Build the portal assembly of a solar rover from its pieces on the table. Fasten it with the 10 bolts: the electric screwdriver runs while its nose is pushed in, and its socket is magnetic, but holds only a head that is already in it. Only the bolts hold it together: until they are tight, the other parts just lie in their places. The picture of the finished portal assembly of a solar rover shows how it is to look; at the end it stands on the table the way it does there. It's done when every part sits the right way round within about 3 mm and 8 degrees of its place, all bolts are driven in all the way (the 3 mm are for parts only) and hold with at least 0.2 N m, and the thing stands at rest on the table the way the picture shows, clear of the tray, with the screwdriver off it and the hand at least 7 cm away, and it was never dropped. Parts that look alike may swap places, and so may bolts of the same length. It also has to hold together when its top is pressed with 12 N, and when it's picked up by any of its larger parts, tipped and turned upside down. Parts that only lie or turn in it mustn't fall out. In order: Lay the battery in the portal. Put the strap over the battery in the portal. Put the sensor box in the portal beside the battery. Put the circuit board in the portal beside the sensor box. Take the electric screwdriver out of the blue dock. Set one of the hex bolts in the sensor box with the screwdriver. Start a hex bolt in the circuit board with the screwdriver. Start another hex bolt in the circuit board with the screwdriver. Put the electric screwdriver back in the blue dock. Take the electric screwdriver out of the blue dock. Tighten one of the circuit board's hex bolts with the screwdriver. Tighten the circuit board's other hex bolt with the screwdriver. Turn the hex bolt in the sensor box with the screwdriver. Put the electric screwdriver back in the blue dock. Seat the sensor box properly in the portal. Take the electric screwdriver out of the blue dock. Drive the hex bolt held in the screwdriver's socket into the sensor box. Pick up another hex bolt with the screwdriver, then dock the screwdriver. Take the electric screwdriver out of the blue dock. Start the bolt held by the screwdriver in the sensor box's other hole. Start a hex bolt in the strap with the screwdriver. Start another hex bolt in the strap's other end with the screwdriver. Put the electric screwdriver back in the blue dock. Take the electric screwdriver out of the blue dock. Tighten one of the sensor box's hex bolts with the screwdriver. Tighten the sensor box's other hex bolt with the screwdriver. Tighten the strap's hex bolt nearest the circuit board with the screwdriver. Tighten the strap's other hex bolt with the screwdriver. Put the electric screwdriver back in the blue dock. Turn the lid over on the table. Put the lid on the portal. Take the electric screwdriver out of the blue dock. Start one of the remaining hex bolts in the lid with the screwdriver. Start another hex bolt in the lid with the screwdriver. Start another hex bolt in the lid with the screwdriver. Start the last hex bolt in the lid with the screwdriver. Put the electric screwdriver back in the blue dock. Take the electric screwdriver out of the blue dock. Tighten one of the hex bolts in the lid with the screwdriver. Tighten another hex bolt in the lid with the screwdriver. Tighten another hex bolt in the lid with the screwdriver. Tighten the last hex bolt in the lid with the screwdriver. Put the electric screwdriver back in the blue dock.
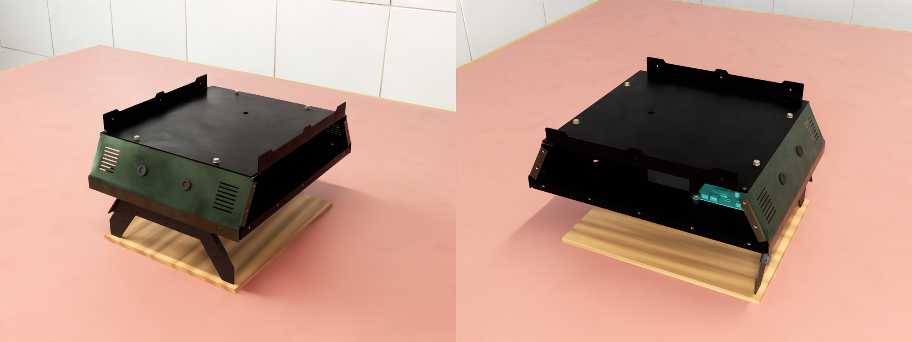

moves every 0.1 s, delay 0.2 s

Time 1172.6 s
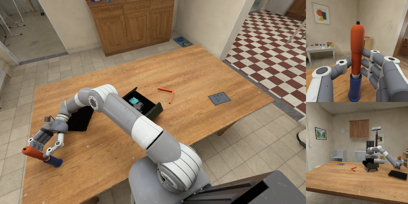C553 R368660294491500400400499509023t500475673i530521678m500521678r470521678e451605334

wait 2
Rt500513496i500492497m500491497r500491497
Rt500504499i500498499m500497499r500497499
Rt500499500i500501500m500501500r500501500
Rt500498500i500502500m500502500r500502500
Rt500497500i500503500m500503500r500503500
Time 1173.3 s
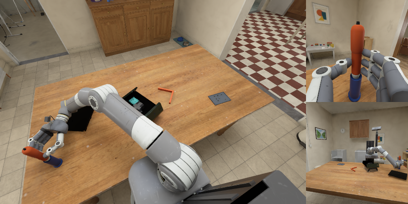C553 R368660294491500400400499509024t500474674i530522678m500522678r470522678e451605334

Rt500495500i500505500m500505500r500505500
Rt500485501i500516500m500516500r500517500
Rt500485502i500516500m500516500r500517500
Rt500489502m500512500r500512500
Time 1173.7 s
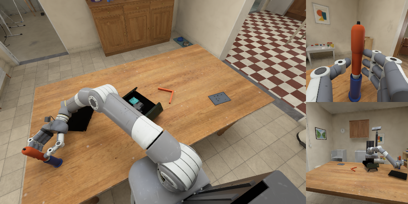C553 R368660294492500400400499508033t500470674i530527678m500527678r470527678e451605334

hold
hold
hold
Rt500499500
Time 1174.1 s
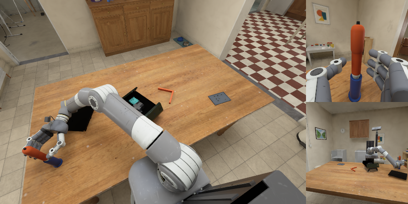C553 R368660294492500400400499508060t500457676i530541678m500541678r470541678e451605334

hold
hold
hold
hold
hold
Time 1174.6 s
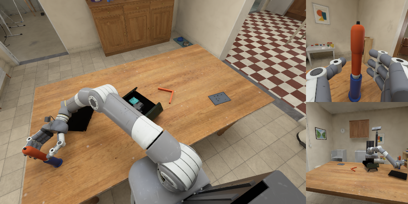C553 R368660294492500400400499508061t500457676i530541678m500541678r470541678e451605334

hold
hold
hold
hold
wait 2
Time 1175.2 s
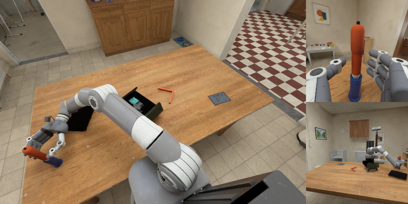C553 R368660294492500400400499508061t500457676i530541678m500541678r470541678e451605334

hold
hold
hold
hold
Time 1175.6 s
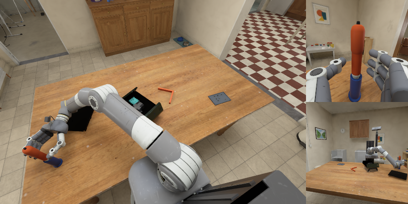C553 R368660294492500400400499508061t500457676i530541678m500541678r470541678e451605334

hold
hold
hold
Rt500502500i500499500m500499500r500499500
R501499500500500501500t500508499i500496499m500496499r500496499
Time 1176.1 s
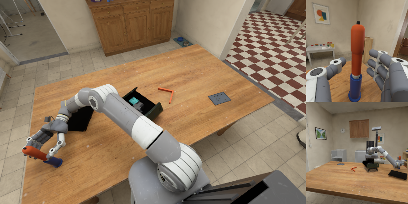C553 R368660294492500400400499508061t500457676i530541678m500541678r470541678e451605334

Rt500514497i500492499m500492499r500492499
Rt500518496i500490499m500490499r500490499
Rt500496501i500501501m500501501r500501501
Ri500504501
hold
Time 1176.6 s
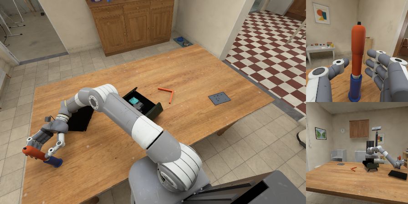C553 R368660294491500400400499509042t500469674i530534677m500534677r470534677e451605334

hold
hold
hold
R500500499
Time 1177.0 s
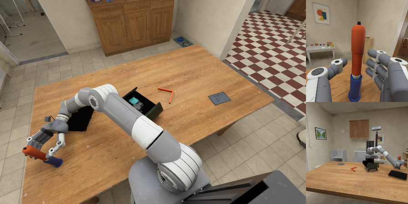C553 R368660294492500400400499508055t500460676i530538678m500538678r470538678e451605334

hold
R500500499
hold
hold
hold
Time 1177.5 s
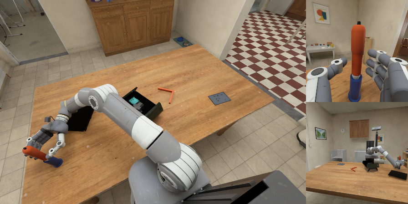C553 R368660294492500400400499508055t500460676i530538678m500538678r470538678e451605334

hold
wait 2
Rt500502500i500498500m500498500r500498500
Rt500505500i500495500m500495500r500495500
Ri500495500m500495500r500495500
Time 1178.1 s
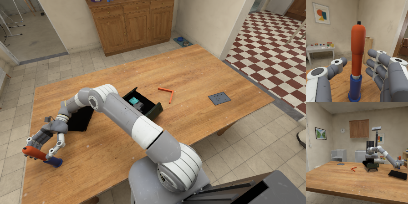C553 R368660294492500400400499508055t500460676i530538678m500538678r470538678e451605334

Rt500505500i500495500m500495500r500495500
Rt500505500i500495500m500495500r500495500
Rt500505500i500495500m500495500r500495500
Rt500505500i500495500m500495500r500495500
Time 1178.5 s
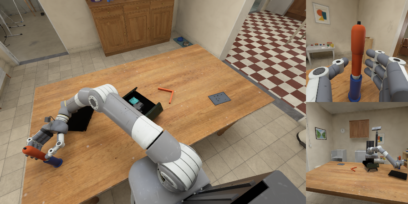C553 R368660294492500400400499508046t500464676i530533678m500533678r470533678e451605334

Rt500505500i500495500m500495500r500495500
Rt500505500i500495500m500495500r500495500
Rt500505500i500495500m500495500r500495500
Rt500505500i500495500m500495500r500495500
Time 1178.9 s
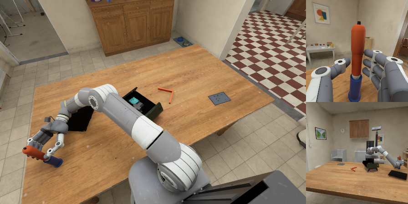C553 R368660294492500400400499508034t500470676i530527678m500527678r470527678e451605334

Rt500501500i500499500m500495500r500495500
Rt500505498i500497499m500497499r500497499
Rt500515495i500492497m500493497r500493497
Rt500524490i500487495m500488495r500488495
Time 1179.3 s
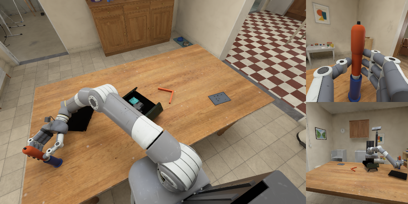C553 R368660294491500400400499509026t500473676i530523679m500523679r470523679e451605334

Rt500524490m500487495r500487495
Rt500524490i500487496
hold
hold
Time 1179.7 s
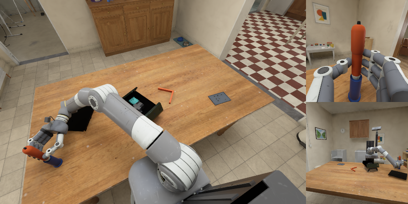C553 R368660294491500400400499509023t500475675i530522678m500522678r470522678e451605334

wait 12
Rt500512496i500494498m500493498r500493498
Rt500501500i500499500m500499500r500499500
Rt500499500i500501500m500501500r500501500
Rt500498500i500503500m500503500r500503500
Rt500497500i500504500m500504500r500504500
Rt500492500i500509500m500509500r500509500
Rt500484500i500516500m500516500r500516500
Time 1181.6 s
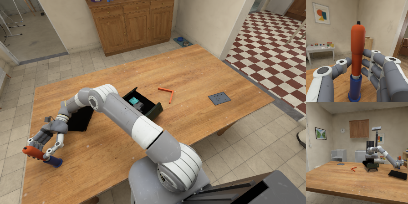C553 R368660294492500400400499508028t500473676i530524678m500524678r470524678e451605334

Ri500514500m500514500
Rt500491500
hold
hold
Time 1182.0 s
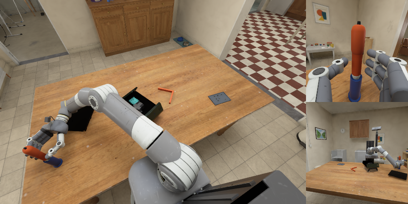C553 R368660294492500400400499508054t500460676i530538678m500538678r470538678e451605334

Rr500501500
hold
hold
hold
hold
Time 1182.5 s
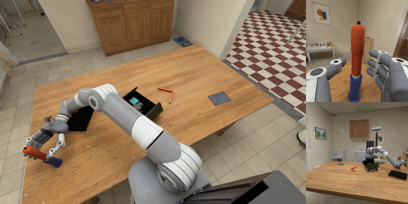C553 R368660294492500400400499508061t500457676i530541678m500541678r470541678e451605334

hold
hold
hold
hold
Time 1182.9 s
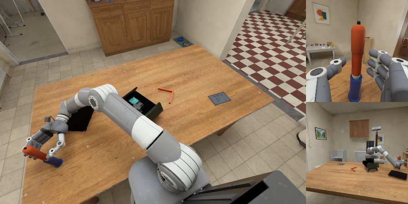C553 R368660294492500400400499508061t500457676i530541678m500541678r470541678e451605334

hold
hold
hold
hold
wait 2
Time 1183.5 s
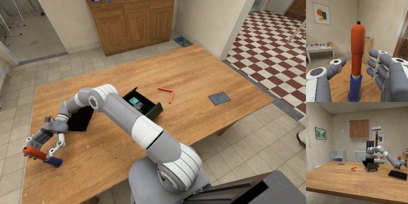C553 R368660294492500400400499508061t500457676i530541678m500541678r470541678e451605334

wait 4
Rt500502500i500498500m500498500r500498500
R500499500500500501500t500503500i500499500
R501499501t500509498i500496499m500495499r500495499
R501500502t500515497i500492499m500492499r500492499
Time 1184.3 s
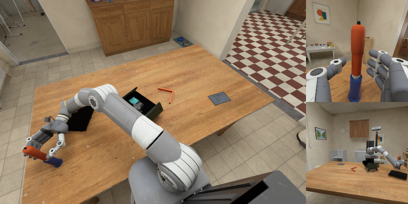C553 R368660294492500400400499508060t500457676i530541678m500541678r470541678e451605334

Rt500499500i500499500m500499500r500499500
Rm500502501
hold
Rm500502500
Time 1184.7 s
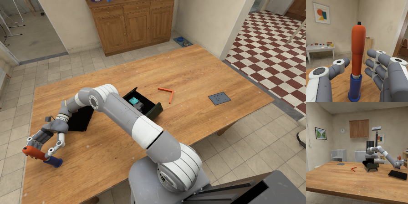C553 R368660294491500400400498509045t500467674i530536677m500535678r470535678e451605334

Rr500501500
hold
hold
hold
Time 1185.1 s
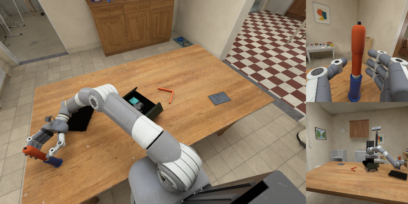C553 R368660294492500400400498508055t500460675i530538678m500538678r470538678e451605334

hold
hold
hold
hold
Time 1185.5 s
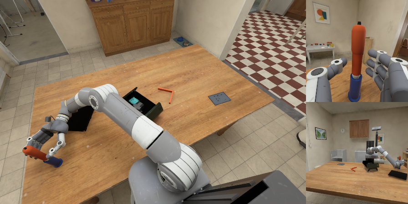C553 R368660294492500400400498508055t500460675i530538678m500538678r470538678e451605334

hold
hold
hold
hold
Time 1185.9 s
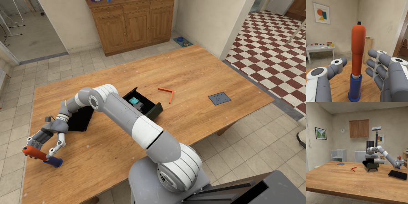C553 R368660294492500400400498508055t500460675i530538678m500538678r470538678e451605334

hold
hold
Rt500504500i500496500m500495500r500495500
hold
Rt500504500i500496500m500495500r500495500
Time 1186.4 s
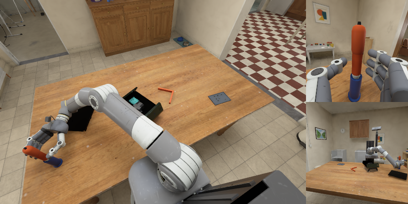C553 R368660294492500400400498508055t500460675i530538678m500538678r470538678e451605334

Rt500504500i500496500m500495500r500495500
Rt500504500i500496500m500495500r500495500
Rt500504500i500496500m500495500r500495500
Rt500504500i500496500m500495500r500495500
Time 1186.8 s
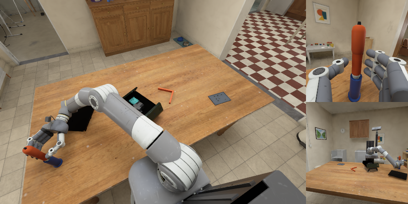C553 R368660294492500400400498508044t500464676i530533678m500532678r470531678e451605334

Rt500504500i500496500m500495500r500496500
Rt500504500i500496500m500495500r500496500
Rt500504500i500496500m500495500r500496500
Rt500504500i500496500m500495500r500496500
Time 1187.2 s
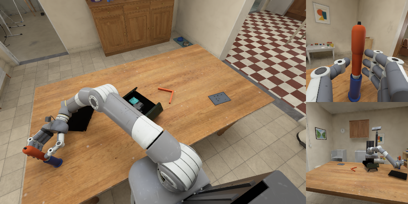C553 R368660294492500400400498508033t500469675i530528678m500526678r470526678e451605334

Rt500504500i500496500m500501500r500495500
Rt500504501i500496501m500501500r500501500
Rt500499501i500500501r500501500
Rt500507498i500497499m500494499r500495499
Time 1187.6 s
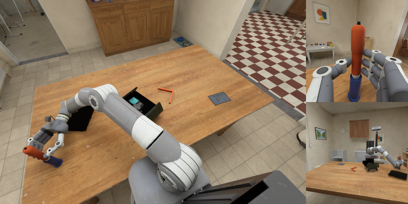C553 R368660294491500400400498509028t500473676i530524678m500524678r470523678e451605334

Rt500516494i500492497m500489497r500489497
Rt500524490i500487495m500485495r500486495
hold
Rt500523490i500487495m500486495r500486495
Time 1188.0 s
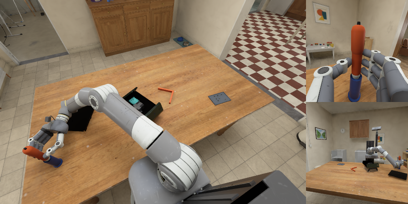C553 R368660294491500400400498509024t500475676i530523678m500522678r470522678e451605334

Ri500487496r500486496
Rm500486496
hold
hold
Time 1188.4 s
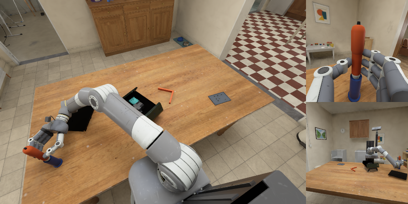C553 R368660294491500400400498509023t500475675i530522677m500522678r470522678e451605334

hold
hold
hold
hold
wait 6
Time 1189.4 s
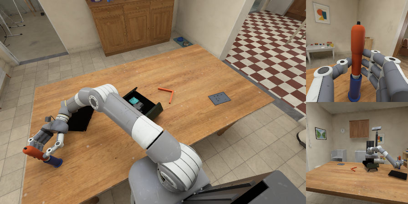C553 R368660294491500400400498509023t500475675i530522678m500522678r470522678e451605334

hold
hold
hold
hold
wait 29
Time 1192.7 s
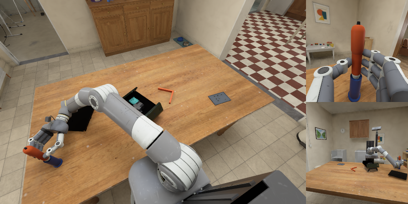C553 R368660294492500400400498508023t500475675i530522678m500522678r470522678e451605334

hold
hold
hold
hold
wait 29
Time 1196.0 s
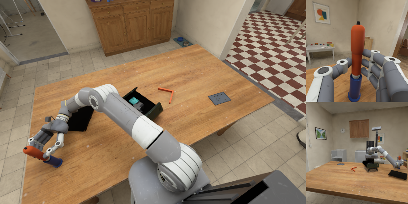C553 R368660294492500400400498508023t500475675i530522678m500522678r470522678e451605334

hold
hold
hold
hold
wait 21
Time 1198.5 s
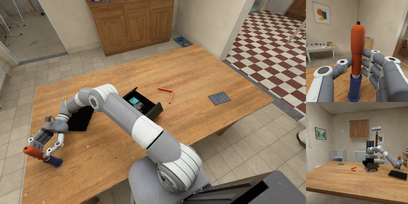C553 R368660294492500400400498508023t500475675i530522678m500522678r470522678e451605334

Rr500485495
Rt500523491
hold
hold
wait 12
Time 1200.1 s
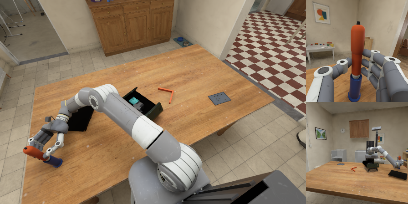C553 R368660294492500400400498508023t500475675i530522678m500522678r470522678e451605334

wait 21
R500498500
R500491500
R500481501
R500469500e503479496
R501463499
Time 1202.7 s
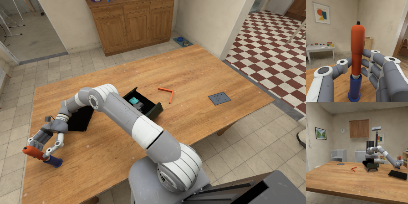C553 R368659294492500400400498508023t500475675i530522678m500522678r470522678e451604334

R501462498r500486495
R501463499
R502467498500499500500
R505473496502497500500
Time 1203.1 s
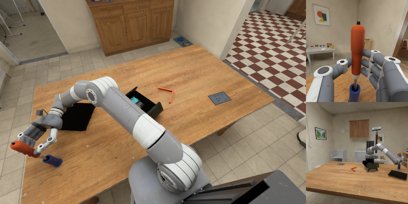C553 R368641294491500400400498509023t500475675i530522678m500522678r470522678e454590333

R514487493506493500500
R522501489510489500500
R527508487511487500500e500484490
R529509486512486500500
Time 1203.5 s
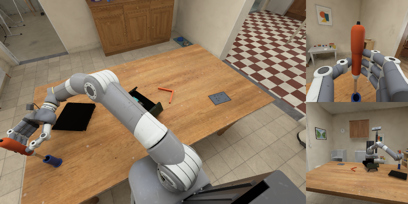C553 R371633292496505400400497503023t500475675i530522678m500522678r470522678e456583331

R530511486513486500500
R530512486513486500500
R531511490512486500500
R531509495511485500500
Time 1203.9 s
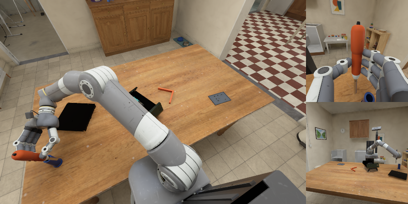C553 R384638286516523404401499484023t500475675i530522678m500521678r470522678e457576326

R532510502511484500500
R533512507510484500500
R533513510509484499500
R532513512509483499500
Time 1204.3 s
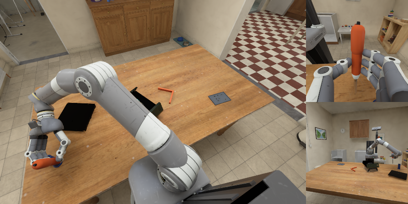C553 R400644284538541417408504460023t500475675i530522678m500521678r470522678e459568322

R532512512509483499500
R532510512508483499500e502490490
R531508513508483499500
R528506515508482499500
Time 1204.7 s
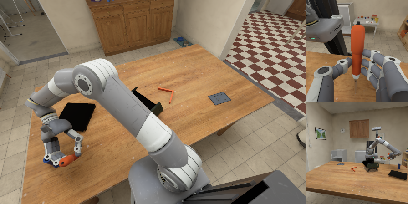C553 R414649289554550432419511443023t500475675i530522678m500522678r470522678e461565320

R527503519507482498500
R526499522506482497500
R525497524505482497500
R525497525505482496500
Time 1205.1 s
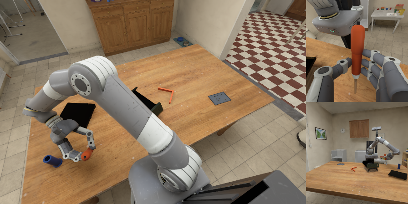C553 R427652296570555454436519426023t500475675i530522678m500522678r470522678e462561316

R525497525505482496500
R524497524505482496500
R523494523505482496500
R520490524504482495500
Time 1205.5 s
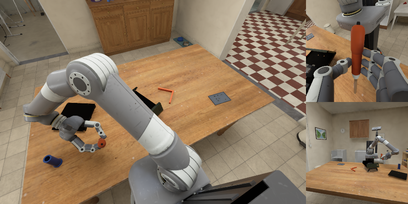C553 R438651307581554478458528414023t500475675i530522678m500522678r470522678e464557313

R516487525503482494500
R513485525503482493500
R511483525503482493500
R511483526502482493500
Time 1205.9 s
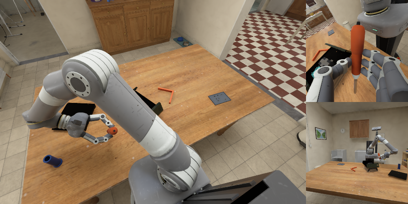C553 R447647318587549504484535408023t500475675i530522678m500522678r470522678e466553309

R511484526502483493500
R510484524503483492500
R508483523503483492500
R506482522502483491500
